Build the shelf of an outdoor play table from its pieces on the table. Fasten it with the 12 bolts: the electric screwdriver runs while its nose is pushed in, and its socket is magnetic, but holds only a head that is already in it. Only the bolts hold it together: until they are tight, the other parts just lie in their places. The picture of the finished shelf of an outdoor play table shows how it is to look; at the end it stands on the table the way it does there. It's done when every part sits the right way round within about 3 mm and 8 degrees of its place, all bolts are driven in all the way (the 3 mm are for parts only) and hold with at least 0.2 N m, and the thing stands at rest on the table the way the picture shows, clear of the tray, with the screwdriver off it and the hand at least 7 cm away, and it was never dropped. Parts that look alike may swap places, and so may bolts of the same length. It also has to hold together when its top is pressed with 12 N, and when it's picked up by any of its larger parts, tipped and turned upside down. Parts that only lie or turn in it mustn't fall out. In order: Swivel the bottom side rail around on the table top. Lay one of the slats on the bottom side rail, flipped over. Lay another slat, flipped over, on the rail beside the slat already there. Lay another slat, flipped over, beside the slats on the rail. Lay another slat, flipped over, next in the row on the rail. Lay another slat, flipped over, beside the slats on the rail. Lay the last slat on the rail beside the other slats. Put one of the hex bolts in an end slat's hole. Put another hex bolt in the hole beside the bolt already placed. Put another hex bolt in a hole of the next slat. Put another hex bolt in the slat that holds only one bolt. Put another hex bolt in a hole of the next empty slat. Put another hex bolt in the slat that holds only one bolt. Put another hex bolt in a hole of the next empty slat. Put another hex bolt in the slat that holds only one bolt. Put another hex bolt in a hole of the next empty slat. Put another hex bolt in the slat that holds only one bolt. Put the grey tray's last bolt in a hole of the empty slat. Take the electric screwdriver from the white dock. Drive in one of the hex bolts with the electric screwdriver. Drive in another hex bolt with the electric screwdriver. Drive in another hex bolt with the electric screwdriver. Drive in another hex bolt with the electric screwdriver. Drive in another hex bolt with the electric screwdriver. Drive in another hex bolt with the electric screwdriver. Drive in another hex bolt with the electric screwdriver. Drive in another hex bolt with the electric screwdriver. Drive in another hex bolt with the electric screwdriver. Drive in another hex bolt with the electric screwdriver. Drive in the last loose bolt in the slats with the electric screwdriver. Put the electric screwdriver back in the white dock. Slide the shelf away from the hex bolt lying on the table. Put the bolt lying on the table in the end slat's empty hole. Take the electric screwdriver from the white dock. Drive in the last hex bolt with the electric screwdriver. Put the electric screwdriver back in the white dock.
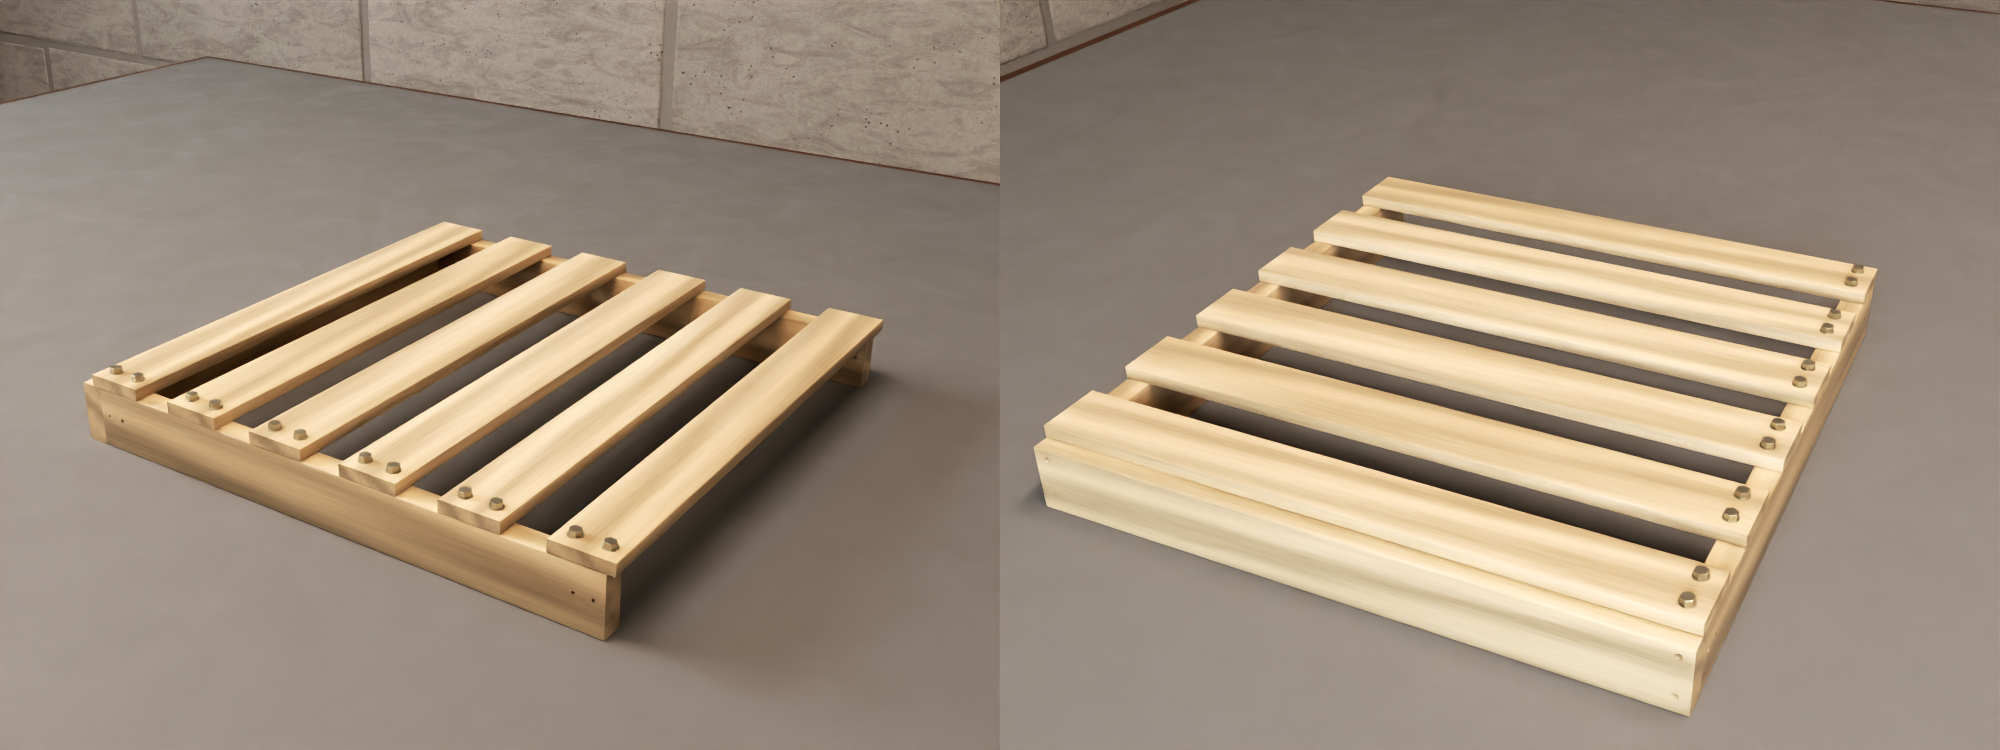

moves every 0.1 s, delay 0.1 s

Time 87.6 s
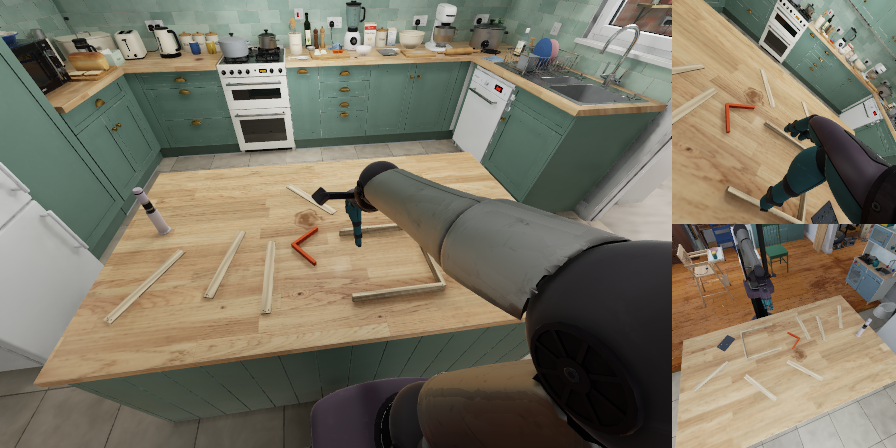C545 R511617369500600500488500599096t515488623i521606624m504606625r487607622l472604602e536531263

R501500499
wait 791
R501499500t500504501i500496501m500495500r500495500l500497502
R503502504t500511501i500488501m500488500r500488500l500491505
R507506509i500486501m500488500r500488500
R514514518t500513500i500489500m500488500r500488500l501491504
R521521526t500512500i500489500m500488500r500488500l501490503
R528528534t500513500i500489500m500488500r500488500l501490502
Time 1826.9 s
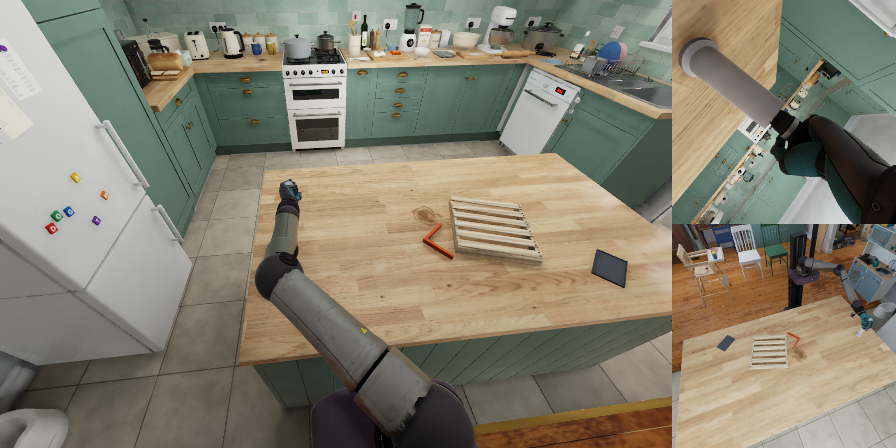C545 R468658466554512583416515553000t535561606i520537572m505536570r490533564l477532561e475610329

R502499499t485441521i503553556m499545554r498525551l498512535
Rt481440510i502569535m498566544r497559555l494546547
Rt487461499i500550506m499554519r498563533l491567532
Rt492480495i499521496m500522502l495555507
Ri499507498m500510499r500516499l501526494
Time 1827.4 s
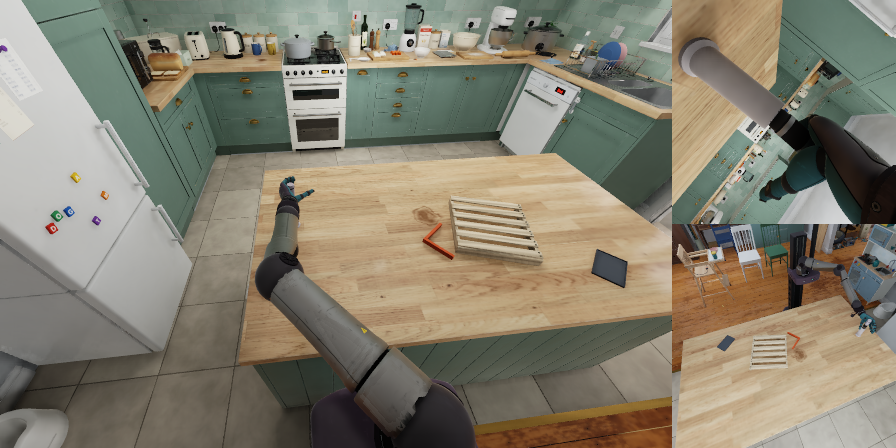C545 R468658467554511583416515553094t518492624i521601626m504601626r488595623l470592608e475610329

Rr500511498l502511495
R502499498t499502501i500499500m500501499r500505499l501504498
R500499496
R498498492
R493497486
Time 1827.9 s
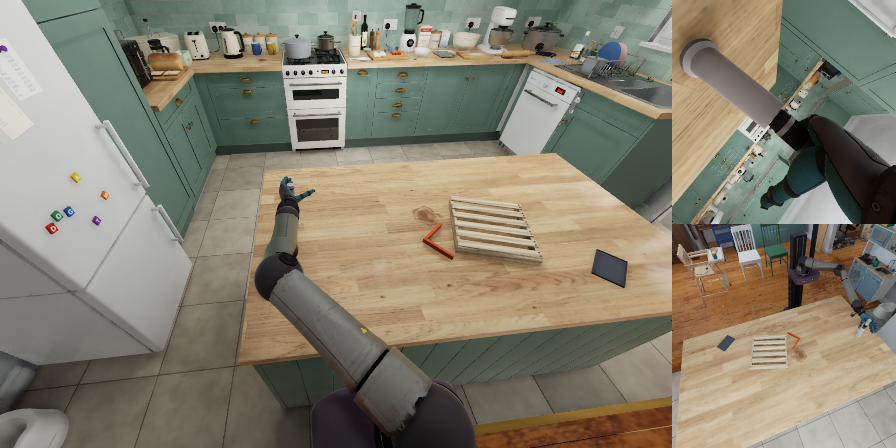C545 R468658466555511583416515553095t515491624i521599626m504602625r488603622l472601604e475610329

R489496480
R486495476i500504499
R486495474
R485495473
R484494473
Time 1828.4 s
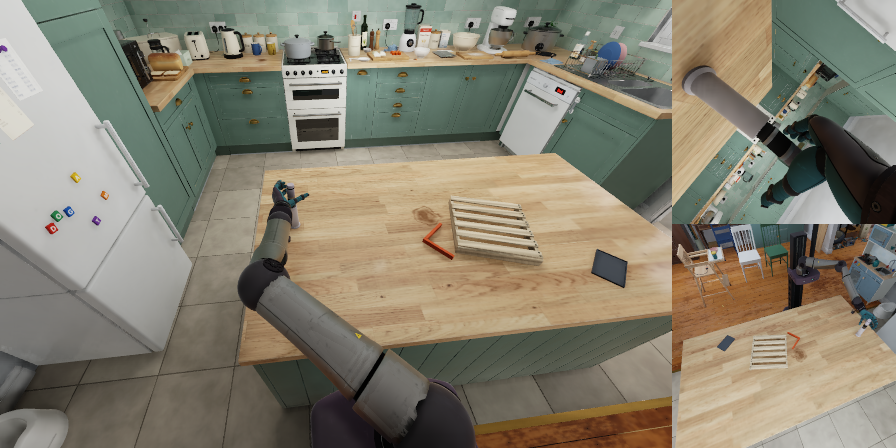C545 R461657456554512583416515553095t515491624i521602626m504602625r488603622l472601604e468605320

R484490472
R484485471
R483477470
R483470469
R483466471e491473471
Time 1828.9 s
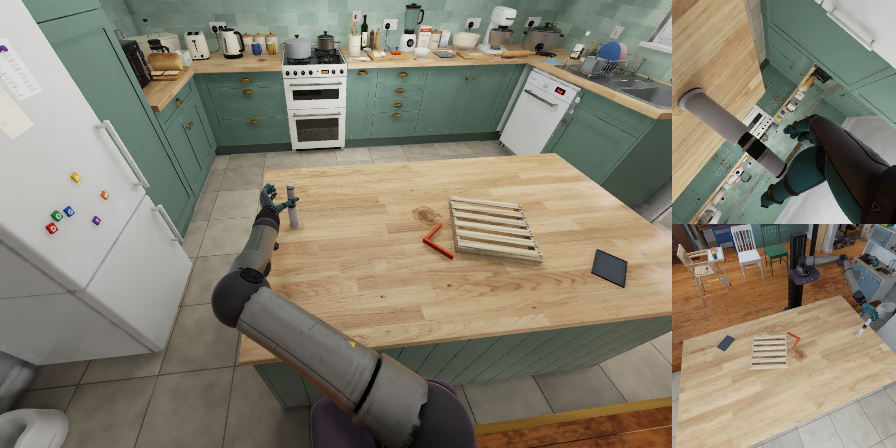C545 R453650444554512583416515552095t515491624i521602625m504602625r488603622l472601604e462597309

R485466473
R489473480
R494482486
R499491493
hold
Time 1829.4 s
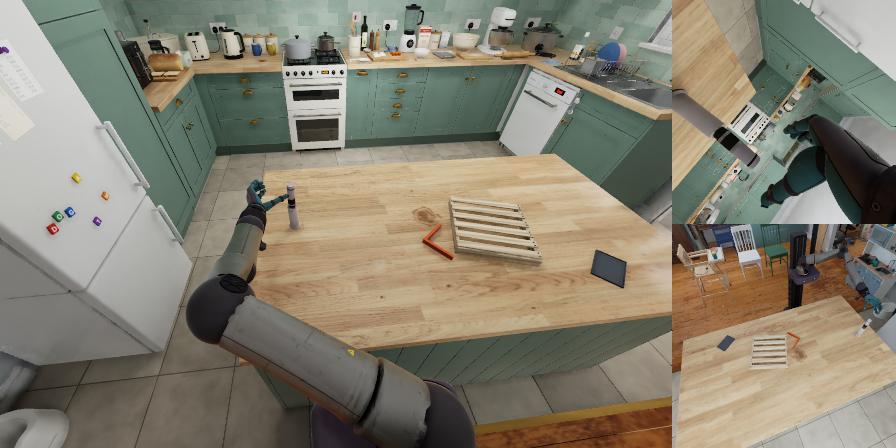C545 R448641433555512583417515553095t515491624i521602625m504602625r488603622l472601604e459589298

hold
hold
hold
hold
hold
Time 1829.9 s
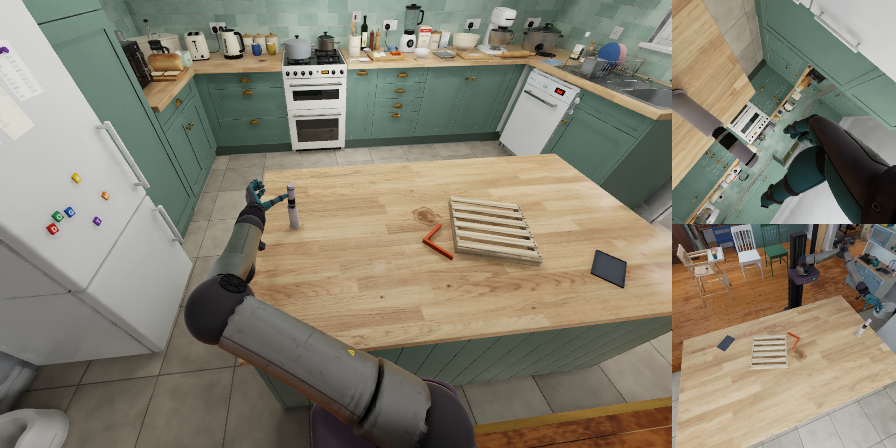C545 R448640436554512583416515553095t515491624i521602625m504602625r488603622l472601604e461588301

hold
hold
hold
hold
hold
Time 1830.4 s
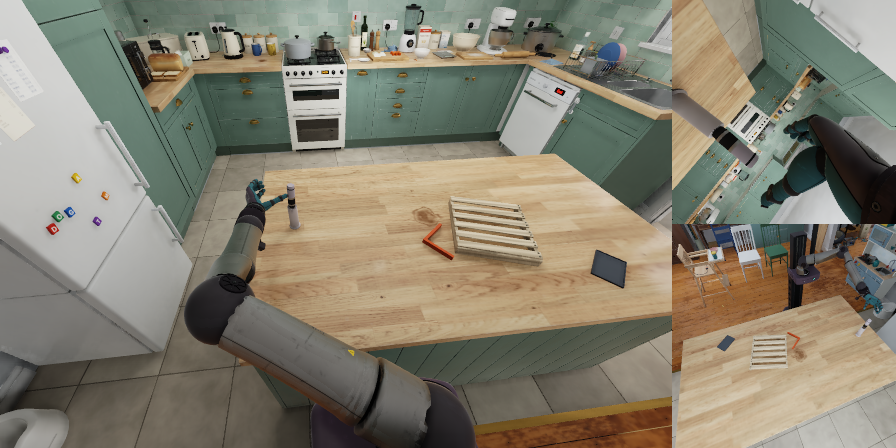C545 R448640436554512583416515553095t515491624i521602625m504602625r488603622l472601604e461588301

done
